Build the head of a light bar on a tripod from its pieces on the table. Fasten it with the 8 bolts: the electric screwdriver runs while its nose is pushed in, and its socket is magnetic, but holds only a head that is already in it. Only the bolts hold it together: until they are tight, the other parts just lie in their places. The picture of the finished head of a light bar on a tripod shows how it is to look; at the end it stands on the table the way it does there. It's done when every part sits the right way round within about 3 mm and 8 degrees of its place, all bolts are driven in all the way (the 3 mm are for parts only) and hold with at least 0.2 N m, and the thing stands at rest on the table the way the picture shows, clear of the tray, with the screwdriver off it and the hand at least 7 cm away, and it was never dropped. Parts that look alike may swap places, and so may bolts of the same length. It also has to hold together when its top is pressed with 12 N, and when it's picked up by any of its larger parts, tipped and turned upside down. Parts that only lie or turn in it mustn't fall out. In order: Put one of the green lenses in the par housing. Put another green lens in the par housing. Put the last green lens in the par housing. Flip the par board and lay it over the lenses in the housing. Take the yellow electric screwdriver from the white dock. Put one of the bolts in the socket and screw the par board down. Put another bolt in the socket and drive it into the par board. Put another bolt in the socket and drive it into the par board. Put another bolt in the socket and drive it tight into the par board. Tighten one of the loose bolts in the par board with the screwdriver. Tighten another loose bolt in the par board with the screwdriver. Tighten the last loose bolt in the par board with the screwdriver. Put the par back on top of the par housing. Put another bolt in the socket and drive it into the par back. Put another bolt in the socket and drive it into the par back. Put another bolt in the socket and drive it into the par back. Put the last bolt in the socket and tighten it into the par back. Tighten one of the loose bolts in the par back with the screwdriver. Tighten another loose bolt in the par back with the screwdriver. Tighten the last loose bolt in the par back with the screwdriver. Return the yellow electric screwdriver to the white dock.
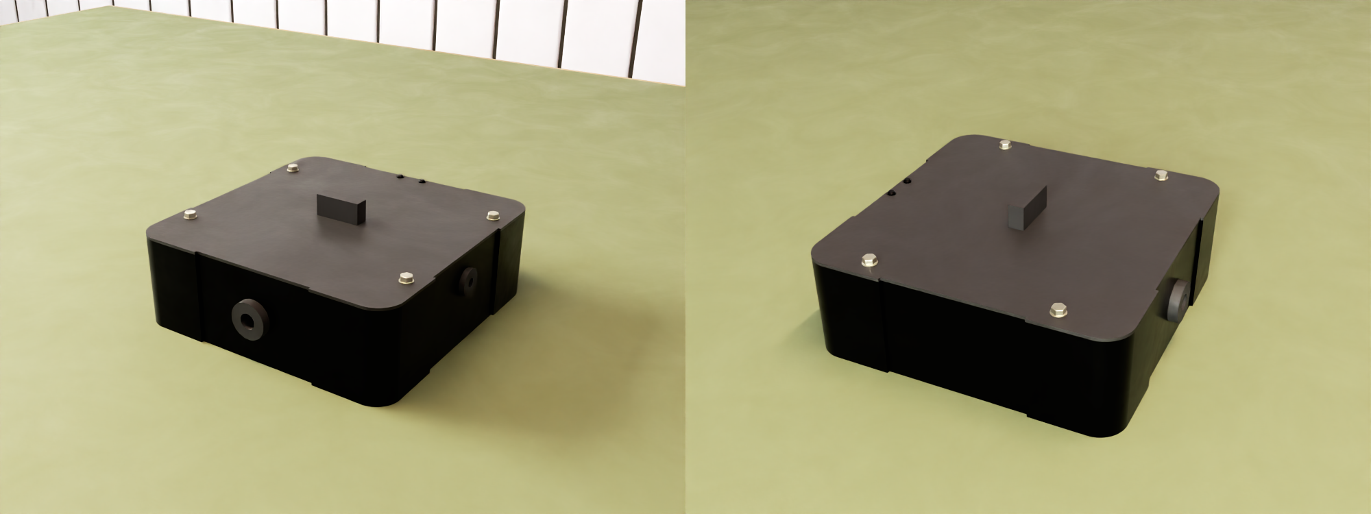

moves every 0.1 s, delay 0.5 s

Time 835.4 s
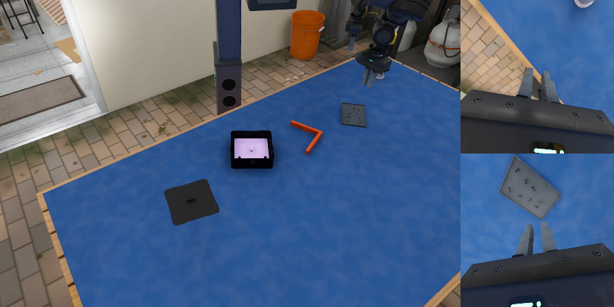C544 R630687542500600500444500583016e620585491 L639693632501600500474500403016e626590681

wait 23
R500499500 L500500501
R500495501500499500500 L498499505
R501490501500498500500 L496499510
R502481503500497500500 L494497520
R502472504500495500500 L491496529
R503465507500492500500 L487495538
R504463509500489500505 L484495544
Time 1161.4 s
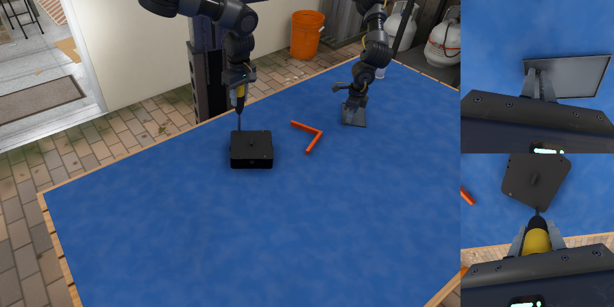C544 R503671494500600500422500437036e455571472 L615716522499600500551501586010e627615573

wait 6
R499502500 L500500500
R499504500 L500501500
R500505499 L501502500500499500500
hold
hold
hold
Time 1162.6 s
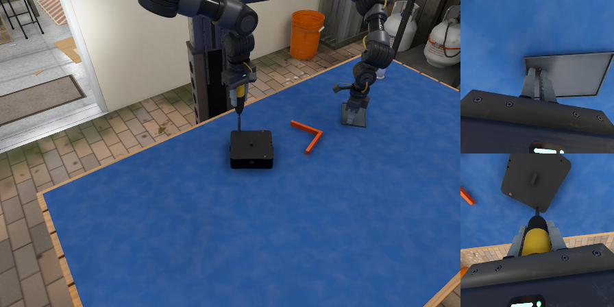C544 R503671494500600500422500437036e455571472 L615716521500600500551500586010e627615573

L500501500500500500490
hold
hold
hold
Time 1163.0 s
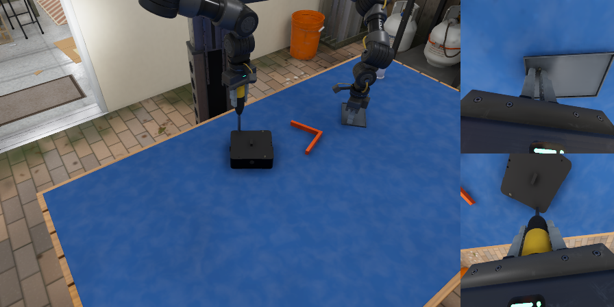C544 R503671494500600500422500437036e455571472 L615716522500600500550501587010e627615573

hold
hold
hold
hold
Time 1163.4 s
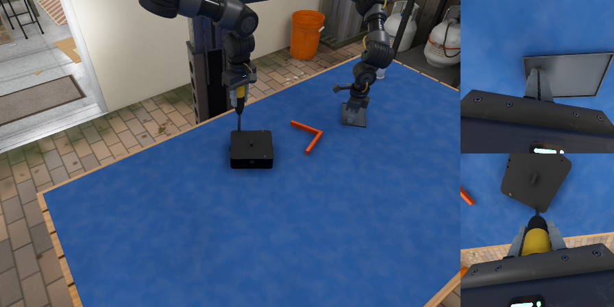C544 R503671494500600500422500437036e456571472 L615716522500600500550500587002e627615573

hold
hold
hold
hold
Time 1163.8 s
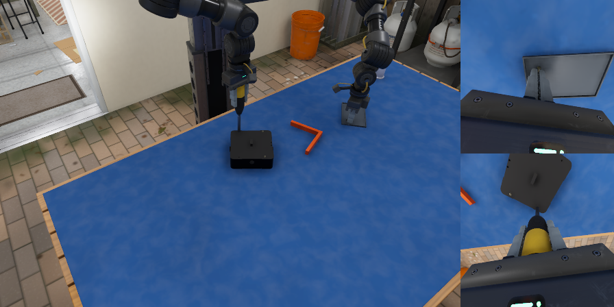C544 R503671494500600500423500437036e456571472 L615716522500600500550500587002e627615573

hold
R499500500
R499499500
hold
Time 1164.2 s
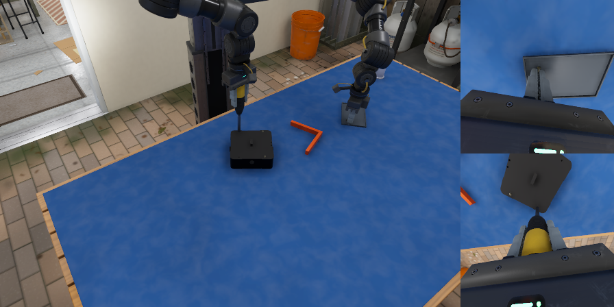C544 R503672494500600500423500437036e455571472 L615716522500600500550500587002e627615573

hold
R500501499
hold
hold
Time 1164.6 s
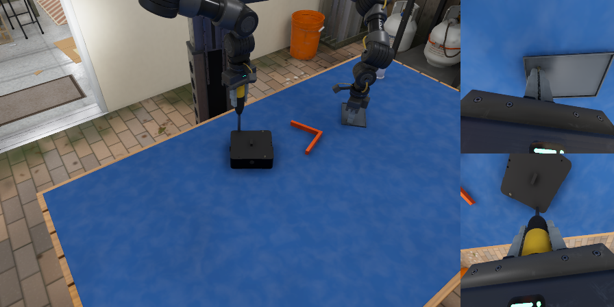C544 R503671494500600500422500437036e455571472 L615716522500600500550500587002e627615573

R500497500 L500496500
R500494499 L500491500
R500493499 L500487500
L499487501e504490499
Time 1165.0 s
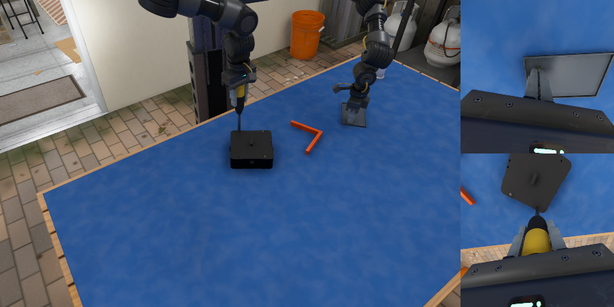C544 R503671494500600500422500437036e455571472 L615716522500600500550500587002e627615573

L499491501
R500499501
hold
L501500500
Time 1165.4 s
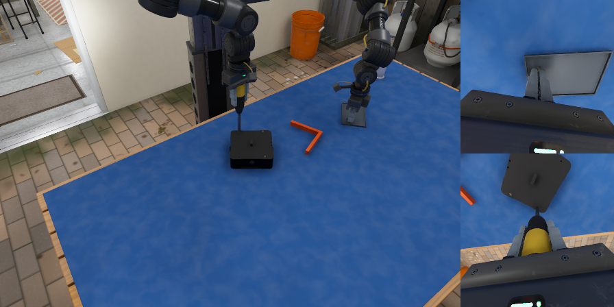C544 R503670494500600500422500437036e455570472 L615712521500600499550501587002e628614573

hold
hold
hold
hold
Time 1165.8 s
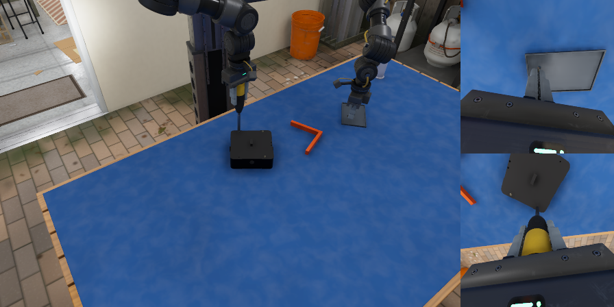C544 R503669494500600500422500437036e455570472 L615711522499600500550501587002e629612573

hold
hold
R499493500 L499500500500501500500
R499476500 L497499500499504500500
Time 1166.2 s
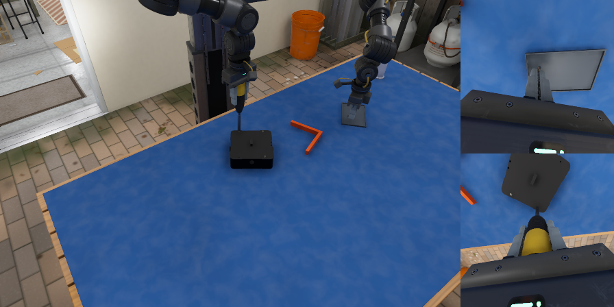C544 R503669494500600500422500437036e455570472 L615711522499600500550501587002e629612573

R500464500 L494497499498508500500
R504470501e501475503 L491495498496513501500
R509484504 L488493496494519502500
R521493507 L484492495493526502500
R532495509 L481491494491531502500
R540497512 L479491494490533501500
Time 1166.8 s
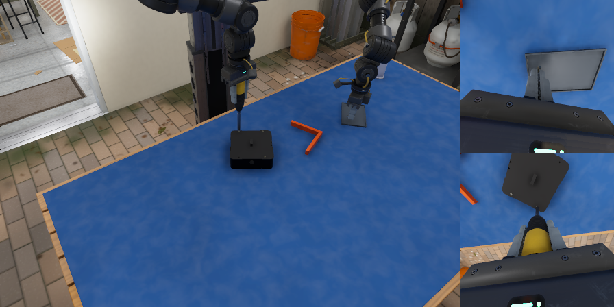C544 R503664494500600500422500437036e454564472 L615711521499600499553501585002e629612574

R543499513 L479491495489534500500
R543501514 L479491495488534498500
R538501512 L479492495487534497500e505494510
R528500508 L478493495487533496500
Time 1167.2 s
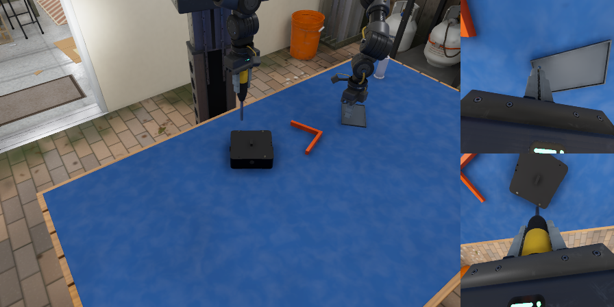C544 R510657496500600500422500437036e461560475 L608707519495599489580510559002e631610577

R517499504 L477495494486533495500
R507499502 L477498495486533494500
L478498495485532493500
L478499495485532492500
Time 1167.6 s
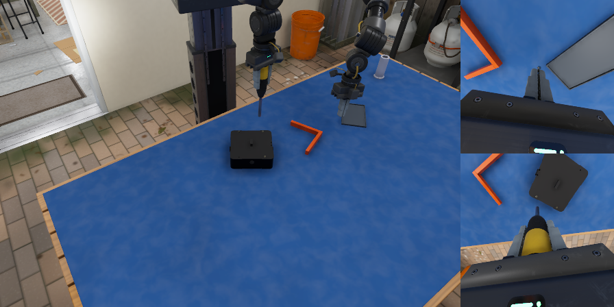C544 R528658502499600500422499437036e477562483 L599704517489597477598514512002e633608581

L478499495485531491500
L479499494484531490500
L478498494483530489500e499505503
L479498495483530488500
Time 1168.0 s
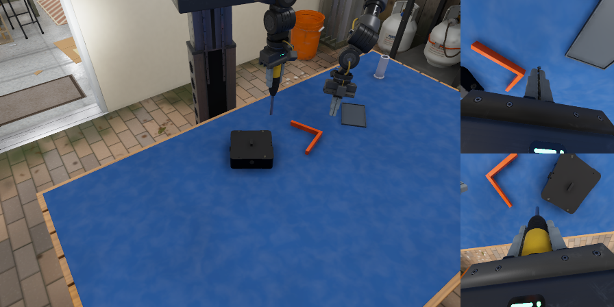C544 R533658503500600500422500437036e480563485 L591703515484593466595506469002e634609585

L478497495482529487500
L479497495482528486500
L478498495481527484500
L479498494481526484500
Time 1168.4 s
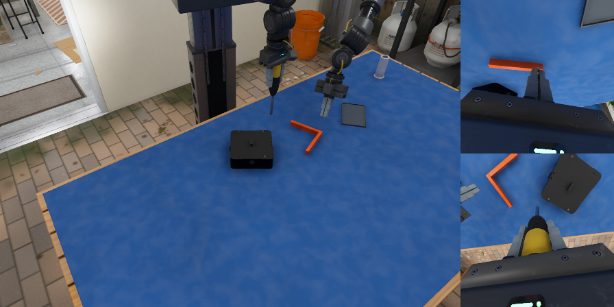C544 R533658503500600500422500437036e480563485 L581702513477585453568480429002e633611587

L478499495481526483500
L478498494480525482500e493511498
L479498495480524482500
L479498496480523481500
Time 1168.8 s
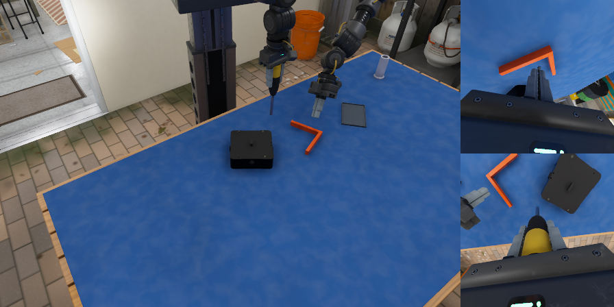C544 R533658503500600500422500437036e480563485 L574701510473578444534453418002e632615588

L478498496479522480500
L478497495478521479500
L478497495478520478500
L479497495478519478500
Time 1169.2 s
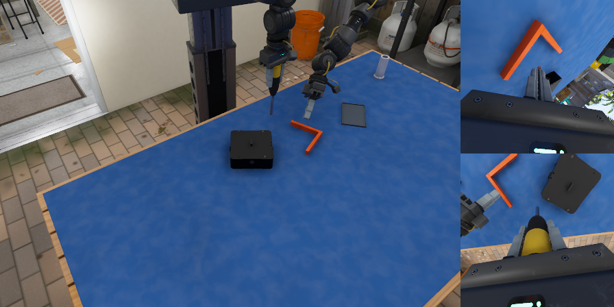C544 R533658503500600500422500437036e480563485 L565701508468568434491429431002e629620587

L479497496478518478500e487514493
L479497496478517477500
L479497495478516476500
L478497495477514475500
